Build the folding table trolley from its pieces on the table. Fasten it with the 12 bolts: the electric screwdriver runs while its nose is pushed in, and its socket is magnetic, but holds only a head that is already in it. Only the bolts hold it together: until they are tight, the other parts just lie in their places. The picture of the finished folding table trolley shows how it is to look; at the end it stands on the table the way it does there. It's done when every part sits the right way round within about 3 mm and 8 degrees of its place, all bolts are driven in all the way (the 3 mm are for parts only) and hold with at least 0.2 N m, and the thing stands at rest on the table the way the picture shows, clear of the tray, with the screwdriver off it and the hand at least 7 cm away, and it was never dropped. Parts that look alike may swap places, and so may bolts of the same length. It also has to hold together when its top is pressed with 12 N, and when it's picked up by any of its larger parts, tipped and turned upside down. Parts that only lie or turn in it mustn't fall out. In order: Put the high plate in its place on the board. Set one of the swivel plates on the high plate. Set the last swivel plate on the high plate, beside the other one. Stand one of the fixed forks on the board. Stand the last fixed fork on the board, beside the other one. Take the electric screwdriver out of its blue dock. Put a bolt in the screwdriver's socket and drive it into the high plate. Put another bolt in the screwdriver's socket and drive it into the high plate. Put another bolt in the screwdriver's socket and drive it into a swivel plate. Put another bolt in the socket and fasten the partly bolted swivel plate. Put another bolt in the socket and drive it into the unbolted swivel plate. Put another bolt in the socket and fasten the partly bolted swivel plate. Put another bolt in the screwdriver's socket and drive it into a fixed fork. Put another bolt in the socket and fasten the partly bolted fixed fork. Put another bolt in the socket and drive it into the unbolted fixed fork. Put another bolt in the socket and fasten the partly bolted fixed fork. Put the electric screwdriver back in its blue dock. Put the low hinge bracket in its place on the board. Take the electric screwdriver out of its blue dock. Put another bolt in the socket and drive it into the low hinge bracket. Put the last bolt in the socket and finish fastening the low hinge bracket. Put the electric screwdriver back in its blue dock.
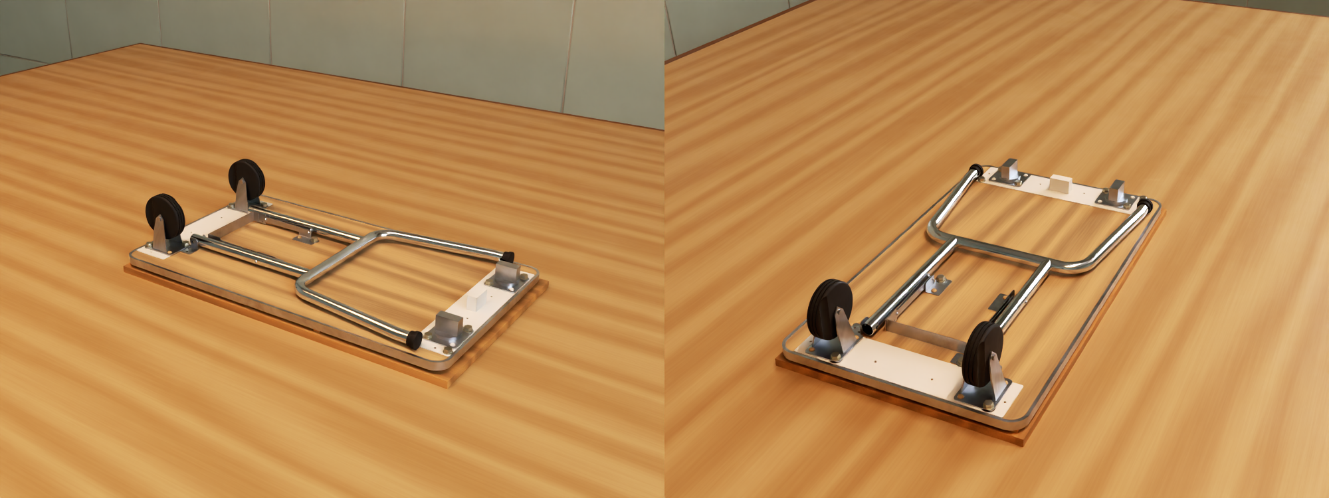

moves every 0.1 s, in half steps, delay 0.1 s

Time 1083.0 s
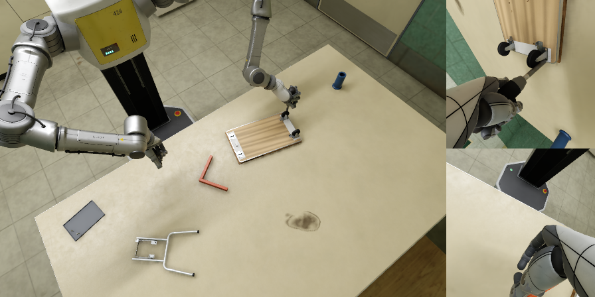C561 R423749370533577445483562577000t518539622i519562624m507547580r489543571e347649356 L570747459578530555460456581000t525417620i526418598m506450585r488462575e524660518

hold
hold
L494496501
hold
L497496501
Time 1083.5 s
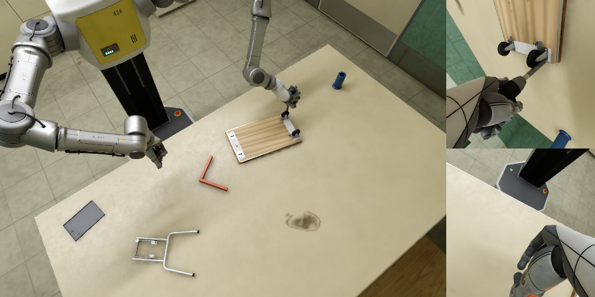C561 R423749370533577445483562577000t518539622i519562624m507547580r489543571e347649356 L570747460578530555460457581000t525417620i526418598m506450585r488462575e524660518

L499498502
L497498501
hold
hold
hold
hold
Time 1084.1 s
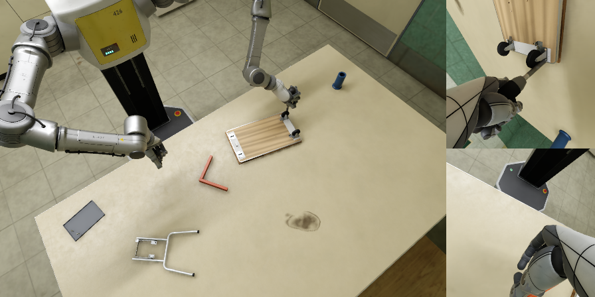C561 R423749370533577445483562577000t518539622i519562624m507547580r489543571e347649356 L570748460578530555460457581000t525417620i526418598m506450585r488462575e524660518

hold
hold
hold
hold
hold
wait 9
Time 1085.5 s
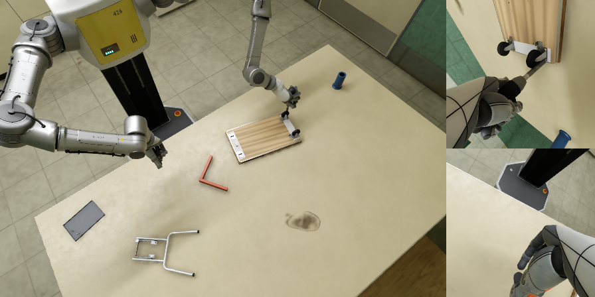C561 R423749370533577445483562577000t518539622i519562624m507547580r489543571e347649356 L570748460578530555460457581000t525417620i526418598m506450585r488462575e524660518

hold
hold
hold
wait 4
L497498501
hold
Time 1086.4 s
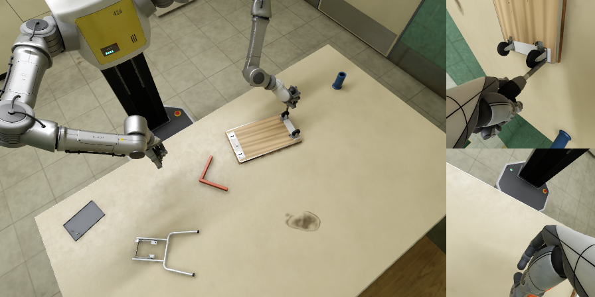C561 R423749370533577445483562577000t518539622i519562624m507547580r489543571e347649356 L570748460578530555460457581000t525417620i526418598m506450585r488462575e524660518

L497500501500500500500
L497502501e500502486
L498502503503500499500
L499504502
L497506501503500499500
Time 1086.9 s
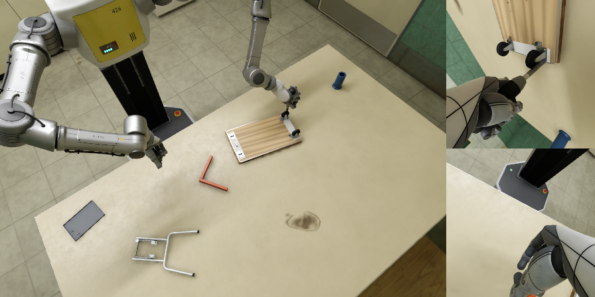C561 R423749370533577445483562577000t518539622i519562624m507547580r489543571e347648356 L570748460578529555460456580000t525417620i526418598m506450585r488462575e524660517

hold
L499504502
L500504504
hold
L497502505504500498500
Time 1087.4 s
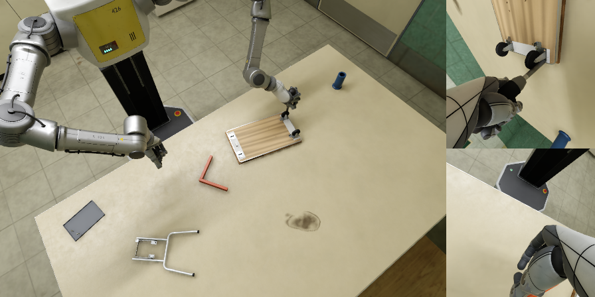C561 R423749370533577445483562577000t518539622i519562624m507547580r489543571e347648356 L570749459578530555460456580000t525417620i526418598m506450585r488462575e524661517

L495502504
L496504502
hold
hold
L500502504
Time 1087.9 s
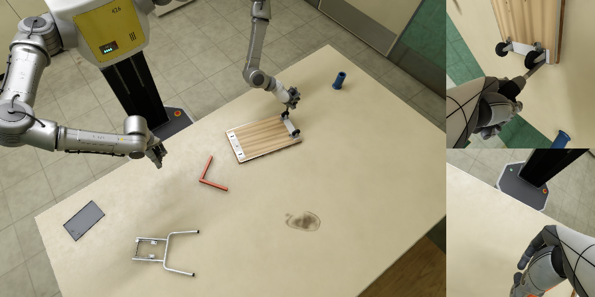C561 R423749370533577445483562577000t518539622i519562624m507547580r489543571e347648356 L570749459578529555460456580000t525417620i526418598m506450585r488462575e524661517

L498504506
L497506505
hold
L498504503
hold
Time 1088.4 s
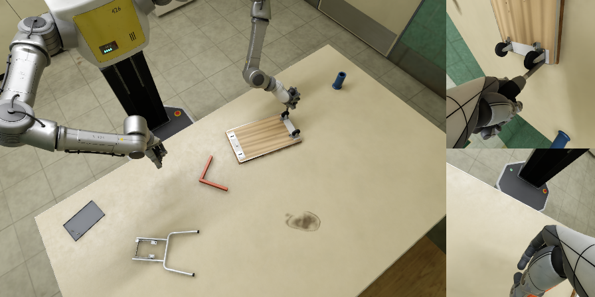C561 R423749370533577445483562577000t518539622i519562624m507547580r489543571e347648356 L570749459578529555460456580000t525417620i526418598m506450585r488462575e524661517

L498506503
hold
hold
hold
hold
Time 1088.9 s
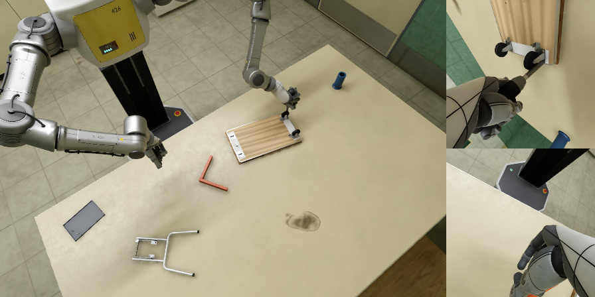C561 R423749370533577445483562577000t518539622i519562624m507547580r489543571e347648356 L570749459578529555460456580000t525417620i526418598m506450585r488462575e524661517

hold
hold
L498506503
hold
hold
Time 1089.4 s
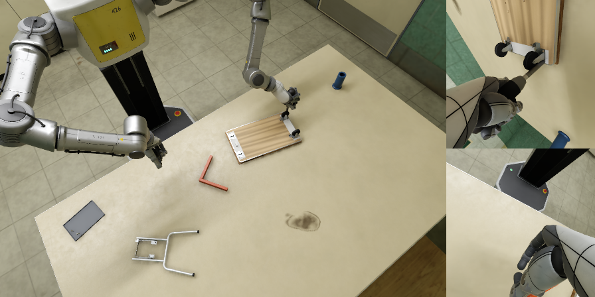C561 R423749370533577445483562577000t518539622i519562624m507547580r489543571e347648356 L570750459578529555460456580000t525417620i526418598m506450585r488462575e524661516

hold
hold
hold
L498500503
L498498503503500499500
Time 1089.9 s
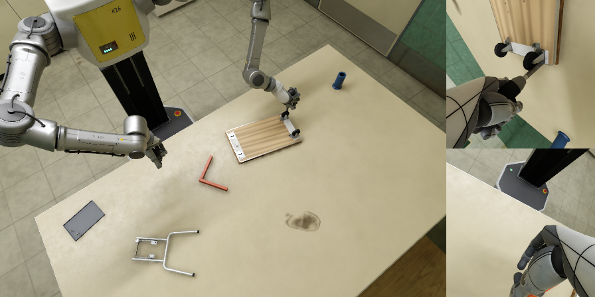C561 R423749370533577445483562577000t518539622i519562624m507547580r489543571e347648356 L570750459578529555460456580000t525417620i526418598m506450585r488462575e524662516

L498498503
L498498503500502500500m500500496r499498495
hold
hold
L497504501504500498500
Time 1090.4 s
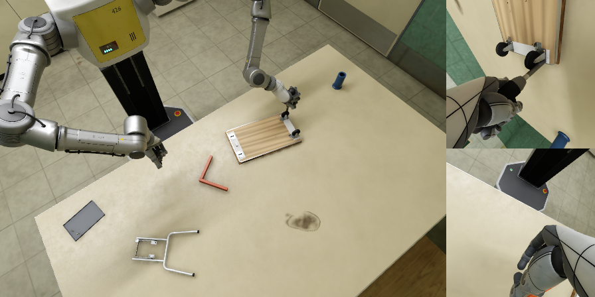C561 R423749370533577445483562577000t518539622i519562624m507547580r489543571e347648356 L570749460578531555460457581000t525417620i526418598m506450584r488463575e524661517

L497506501507500497500
L498508503
hold
L500506504
L500506504504502498500r500498494
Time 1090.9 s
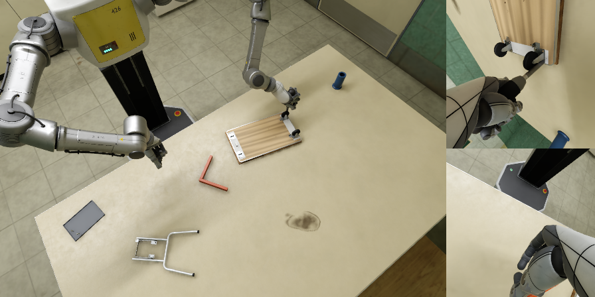C561 R422749370533577445483562577000t518539622i519562624m507547580r489543571e347648356 L570750459578529556459456580000t525417620i526418598m506451584r488463574e524662516

hold
L498504503
hold
hold
hold
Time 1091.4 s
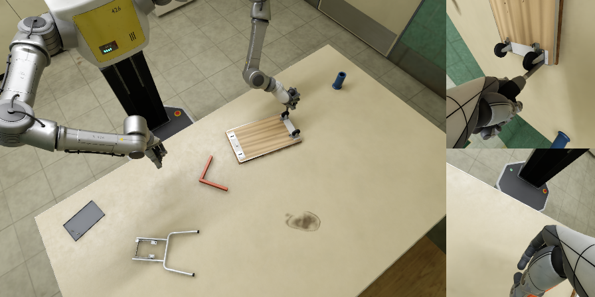C561 R422749370533577445483562577000t518539622i519562624m507547580r489543571e347648356 L570750459578529555460456581000t525417620i526418598m506451584r488463574e524662516

hold
hold
hold
hold
hold
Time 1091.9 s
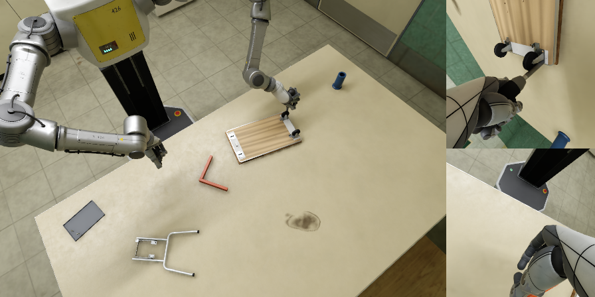C561 R422749370533577445483562577000t518539622i519562624m507547580r489543571e347648356 L570750459578529555460456581000t525417620i526418598m506451584r488463574e524662517

hold
hold
hold
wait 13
L498498503502500501500
L498494506498500503500
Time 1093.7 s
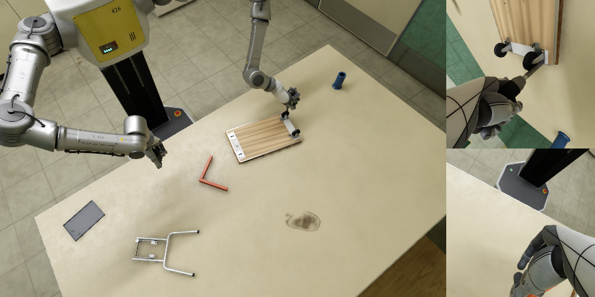C561 R422749370533577445483562577000t518539622i519562624m507547580r489543571e347648356 L570750459578529555460456581000t525417620i526418598m506451584r488463574e524662516

L503500514490500505500
L508508521482500510500
L512514529474502514500
L514516530470502517500
L514520530470500517500
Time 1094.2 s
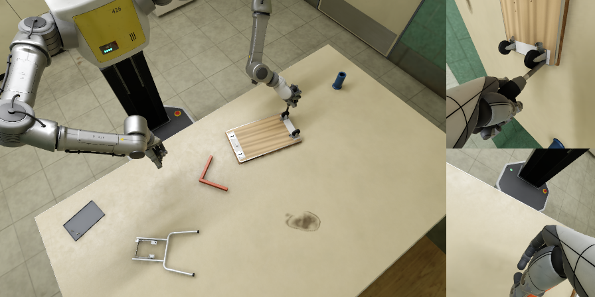C561 R423749370533577445483562577000t518539622i519562624m507547580r489543571e347648356 L572752463575543550463465586000t525417620i526418598m506451584r488463574e523660526

L513520527470500517500
L511522524470500517500
L509520520474500514500
L502508511485502509500
L498496503
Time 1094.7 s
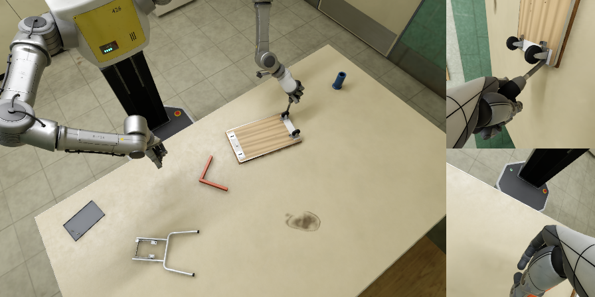C561 R423749370533577445483562577000t518539622i519562624m507547580r489543571e347648356 L576758469567565536467483593000t525417620i526418598m506451584r488463574e521660539

L499486502
L498482503
L498486503
hold
hold
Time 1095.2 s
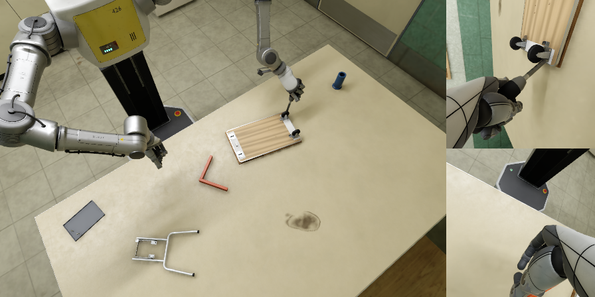C561 R423749370533577445483562577000t518539622i519562624m507547580r489543571e347648356 L576757470566567534468485593000t525417620i526418598m506451584r489463574e521658541

L497496501
hold
hold
hold
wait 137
L500480504
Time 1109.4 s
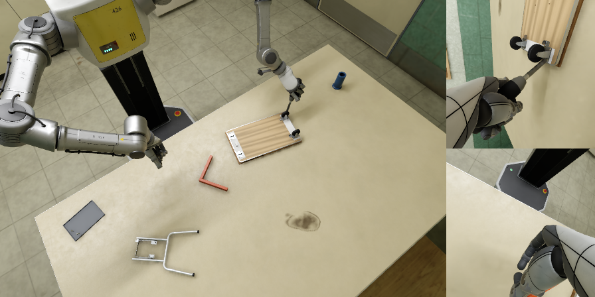C561 R423749370533577445483562577000t518539622i519562624m507547580r489543571e347648356 L576757470566567534468484593000t525417620i526418598m506451584r489463574e521658541

L502460508501502498500e500474504
Re503504499 L494440498513512491500
L480428480525526483500
L466430460530534479500
L462432445528536478500
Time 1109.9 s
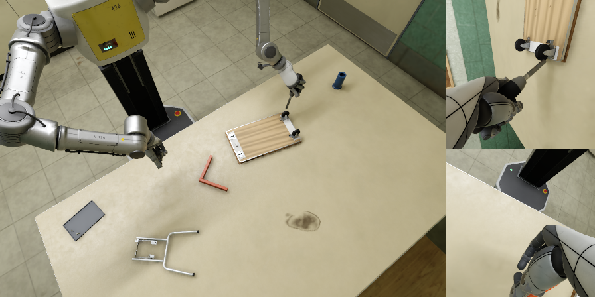C561 R423749370532577445483562577000t518539622i519562624m507547580r489543571e347648356 L575746469574559533476477594000t525417620i526418598m506451584r489463574e520651542

L457436437523536479500
L454440435519536481500
L454442435515534484500e503482473
L451446435509532487500
L450446433506532490500
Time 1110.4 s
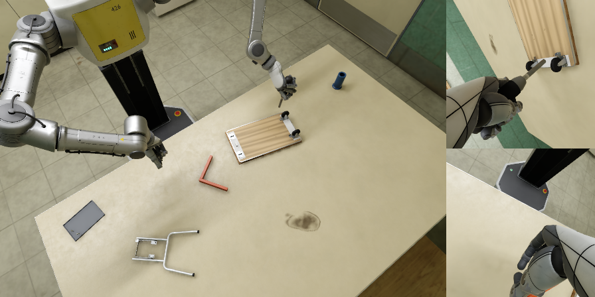C561 R423749370533577445483562577000t518539622i519562624m507547580r489543571e347648356 L565729452592537515502459591000t525417620i526418598m506451584r489463574e521646538

L450446433505530492500
L452450434503530492500
L455452433502528494500
L455450433499526497500e501480469
Re504500500 L454448435500526500500
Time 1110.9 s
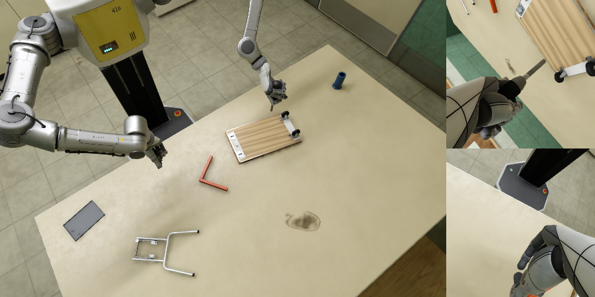C561 R423749370533577445483562577000t518539622i519562624m507547580r489543571e347648356 L553715432595528489523454586000t525417620i526418598m506451584r489463574e521642533

L456450439500522500500
L460454444500518500500
L466462452500516500500
L470462457500512500500
L475466465499508502500
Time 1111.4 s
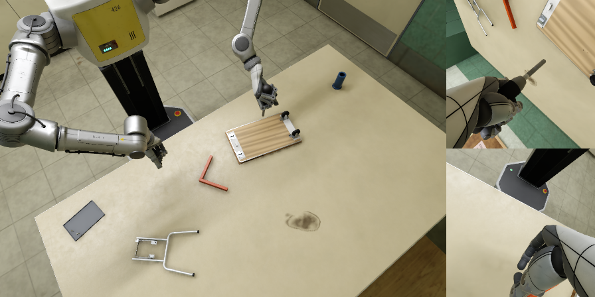C561 R423749370533577445483562577000t518539622i519562624m507547580r489543571e347648356 L542703415592527471539453579000t525417620i526418598m506451584r489463574e521636525

L479470473
L485480483
L493490493
hold
hold
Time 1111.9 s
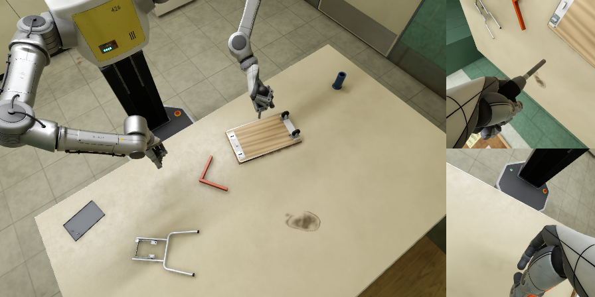C561 R423749370533577445483562577000t518539622i519562624m507547580r489543571e347648356 L538698408591528468542454578000t525417620i526418598m506451584r489463574e521634521

hold
hold
B500505500
B500514500
B500523500
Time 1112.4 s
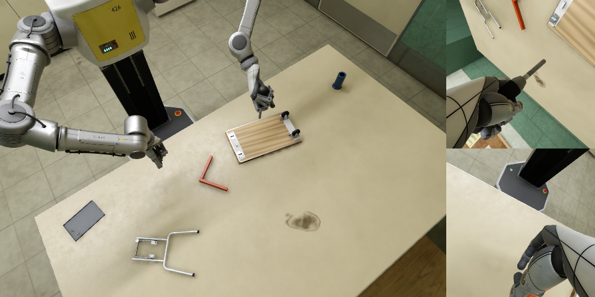C561 R423749370533577445483562577000t518539622i519562624m507547580r489543571e348648357 L539698409591527468542453578000t525417620i526418598m506451584r489463574e522634521

B500532500
B500541500
B500549500
B500555500
B500559500
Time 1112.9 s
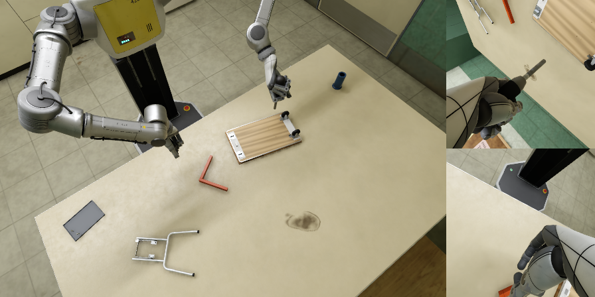C561 R441749383533577445483562577000t518539622i519562624m507547580r489543571e363648368 L557698421591527468542454578000t525417620i526418598m506451584r489463574e538634532

B500562500
B500565500
B500566500
B500564500
B499562500
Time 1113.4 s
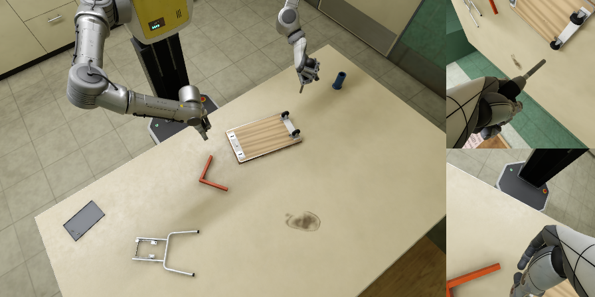C561 R470749403533577445483562577000t518539622i519562624m507547580r489543571e392648387 L586698441591528468542454578000t525417620i526418598m506451584r489463574e566634552

B499558500
B500552500
B500545500
B500538500
B500529500
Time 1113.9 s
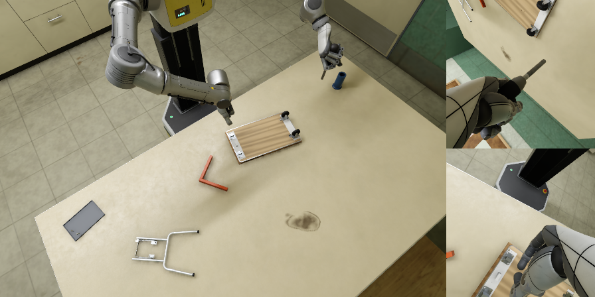C561 R494749419532577445483562577000t518539622i519562624m507547580r489543571e416648404 L609698458590528468542454578000t525417620i526418598m506451584r489463574e590634569

B500520500
B500510500
hold
hold
hold
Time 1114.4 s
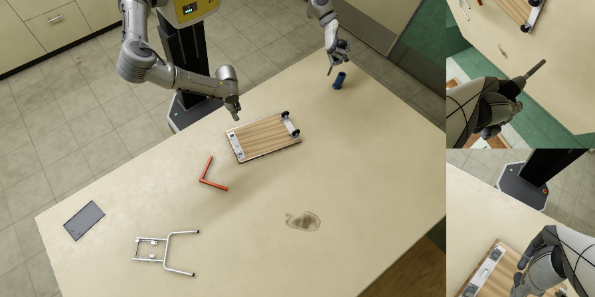C561 R499749423533577445483562577000t518539622i519562624m507547580r489543571e424648410 L615698461591528468542454578000t525417620i526418598m506451584r489463574e598634574

hold
hold
hold
hold
hold
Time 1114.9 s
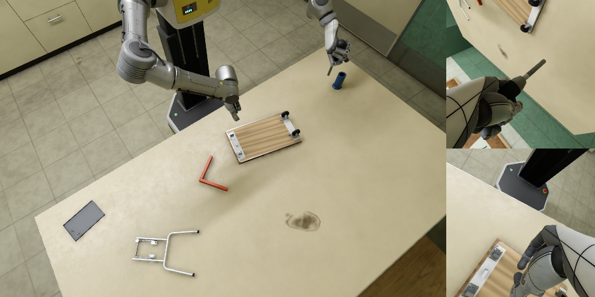C561 R500749423533577445483562577000t518539622i519562624m507547580r489543571e424648410 L615698462591528468542454578000t525417620i526418598m506451584r489463574e598634574

hold
hold
hold
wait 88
L504502509
L515510521
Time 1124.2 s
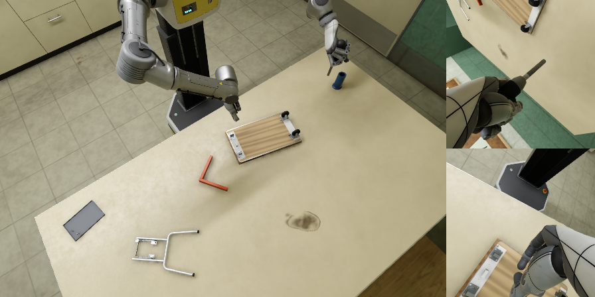C561 R499749423533577445483562577000t518539622i519562624m507547580r489543571e424648410 L615698461591528468542454578000t525417620i526418598m506451584r489463574e598634574

L531518537500498500500
L545526548500494500500
L553528555500492500500
L555528559502492501500
L557528563502492501500
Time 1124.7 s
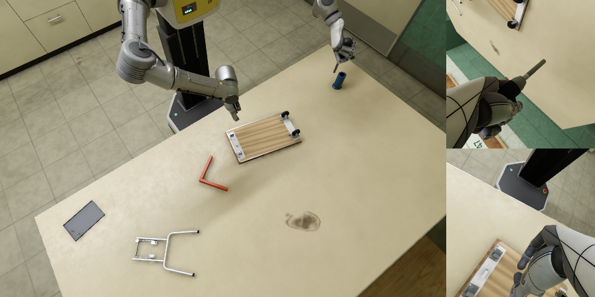C561 R499749423533577445483562577000t518539622i519562624m507547580r489543571e424648410 L626705473592527472538453580000t525417620i526418598m506451584r489463574e598637583

L557530563500490500500e497510531
L555532559500490500500
L551536554502490501500
L542540546502492501500
L531542537500492500500
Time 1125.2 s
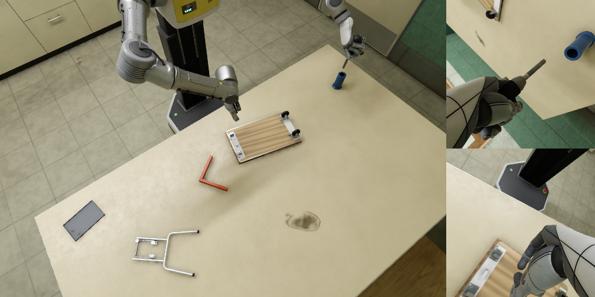C561 R499749423533577445483562577000t518539622i519562624m507547580r489543571e424648410 L642715489594528480531453582000t525417620i526418598m506451584r489463574e597640592

L519544526500494500500
L509542515
L502536508
L497528505
L494518501
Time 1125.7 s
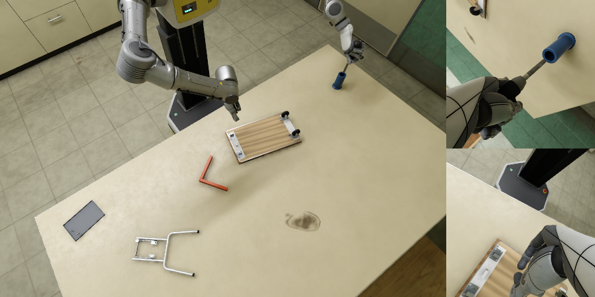C561 R499749423533577445483562577000t518539622i519562624m507547580r489543571e424648409 L647727494595527483528452583000t525417620i526418598m506451584r489463574e598647593

hold
hold
hold
hold
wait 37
L496500502e502498489
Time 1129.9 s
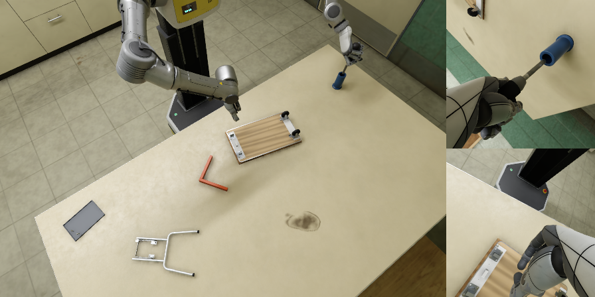C561 R499749423533577445483562577000t518539622i519562624m507547580r489543571e424648409 L647729494595527483528452583000t525417620i526418598m506451584r489463574e598649592

L496504502499498502500
L497506501
L497508501
L497508501
L496508502
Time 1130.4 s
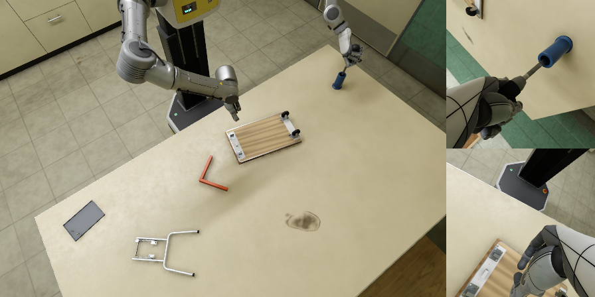C561 R499749423533577445483562577000t518539622i519562624m507547580r489543571e424648409 L647731494595528484528453584000t525417620i526418598m506451584r489463574e598649591

L496506502
L497506501
L498506499
L497508501
L497508501
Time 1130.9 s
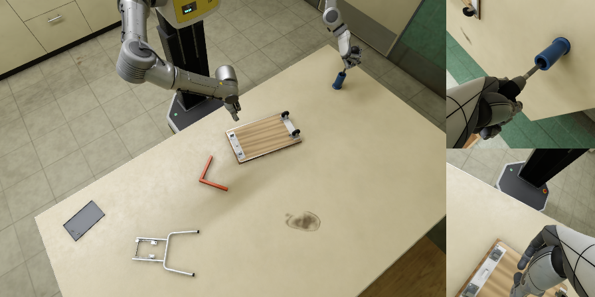C561 R499749423533577445483562577000t518539622i519562624m507547580r489543571e424648409 L647735494595528484528453584000t525417620i526418598m506451584r489463574e598652590

L497508501
L496506500
L496506502
L496508502
L497508501
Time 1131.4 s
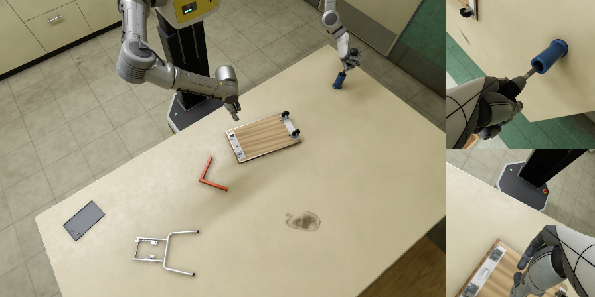C561 R499749423533577445483562577000t518539622i519562624m507547580r489543571e424648409 L647737494595528484528453584000t525417620i526418598m506451584r489463574e599654590

L497508501
L496508500
L494506501
L496506502
L497508501
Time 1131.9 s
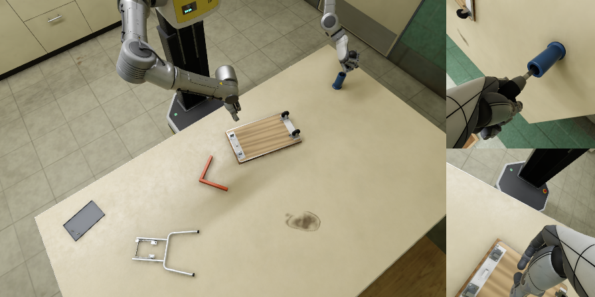C561 R499749423533577445483562577000t518539622i519562624m507547580r489543571e424648409 L647740494595528484528453584000t525417620i526418598m506451584r489463574e599656589

L497508501
L497506501
L496506500
L496508500
L497508501
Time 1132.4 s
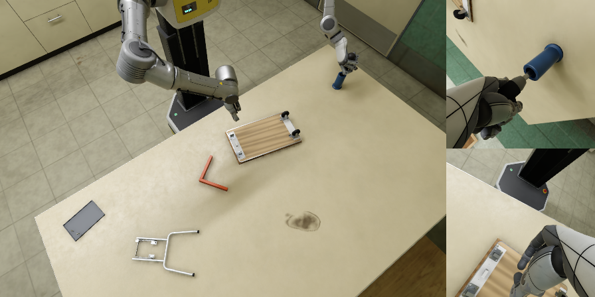C561 R499749423533577445483562577000t518539622i519562624m507547580r489543571e424648409 L647744494595528484528453584000t525417620i526418598m506451584r489463574e599658588

L497508501
L497508501
L497508501
L497506501
L496506502
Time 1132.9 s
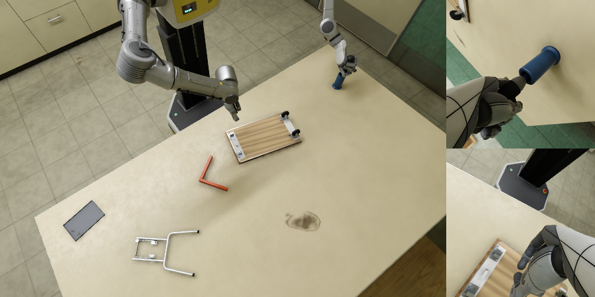C561 R499749423533577445483562577000t518539622i519562624m507547580r489543571e424648409 L647747494595528484528453584000t525417620i526418598m506451584r489463574e599661587

L496508502
L497508501
L497508501e501506487
L496508500
L496506500
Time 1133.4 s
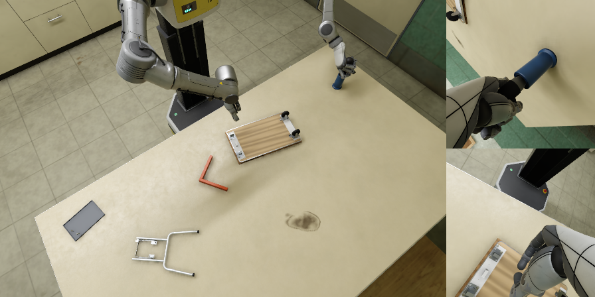C561 R499749423533577445483562577000t518539622i519562624m507547580r489543571e424648410 L647750494595528484528453584000t525417620i526418598m506451584r489463574e599663586

L496508502
L497502501
L497496501
hold
hold
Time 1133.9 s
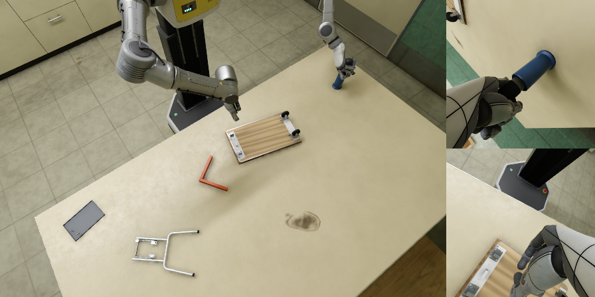C561 R499749423533577445483562577000t518539622i519562624m507547580r489543571e424647410 L647751495595528484528453584000t525417620i526418598m506451584r489463574e599664586

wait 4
Lt503488490i499504499m500501496r499500496
Lt499505503i499498508m500498503r499499498
Lt491545517i499477520m500482524r499492518
Lt484589512i499456521m500442537r499462543
Lt484604495i500450507m501415523r498414540
